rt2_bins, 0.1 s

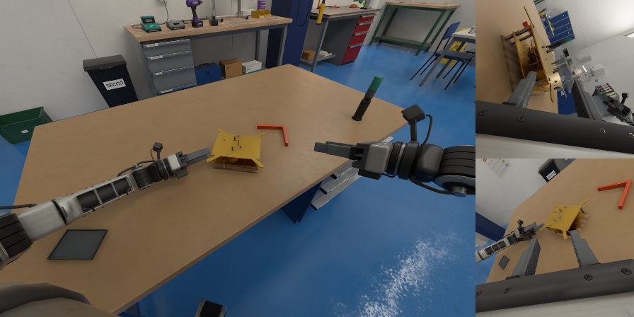R 476 -108 231, 47 81 -34, 71 -58 -40, 50. L 525 235 83, 69 -72 0, -41 -40 82, 58. Base. Head 14 45. Camera 119 19 508, 69 17 -71, 24 -97 0

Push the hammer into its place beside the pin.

0 128 128 128 128 128 128 138 130 127 128 128 128 128 120 128 128 128 128 128
